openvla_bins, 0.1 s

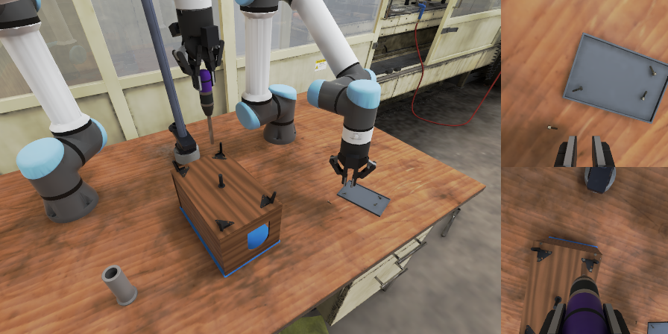R -115 -220 625, 2 77 64, 68 -48 55, 34. L 305 38 780, 11 79 61, 91 16 -38, 14. Camera 1394, -2 -77 -64

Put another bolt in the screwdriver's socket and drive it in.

128 128 128 128 128 128 71 126 130 129 125 117 120 27
